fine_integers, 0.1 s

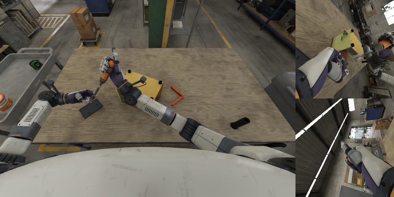R 497 208 429, -7 68 73, 99 15 -4, 0, tips 67 94 79, 21 37 73, 5 32 68, -11 29 65, -28 41 73. L 437 302 203, -38 -92 -4, -85 33 40, 0, tips 17 -41 105, 19 -54 107, 6 -45 63, -10 -43 56, -22 -42 51. Base. Head 0 58. Camera 119 0 718, 53 0 -85, 0 -100 0
49690,20762,42865,-5579,-5883,-13348,0,6672,9441,7930,2138,3677,7339,502,3188,6752,-1111,2930,6500,-2824,4126,7316,43716,30176,20330,11744,-11514,5941,0,1736,-4093,10544,1898,-5352,10701,636,-4469,6305,-1028,-4316,5601,-2195,-4192,5118,0,0,0,-11,10107

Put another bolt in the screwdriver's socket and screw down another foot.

49631,20773,42974,-5581,-5881,-13344,0,6350,9614,7970,2154,3707,6869,502,3557,6140,-1181,3274,5978,-2846,4158,7129,43783,30149,20434,12115,-11613,6383,14,1710,-4394,10354,2008,-4997,10495,635,-4474,6302,-1042,-4346,5585,-2154,-4190,5122,0,-5,0,-16,10107
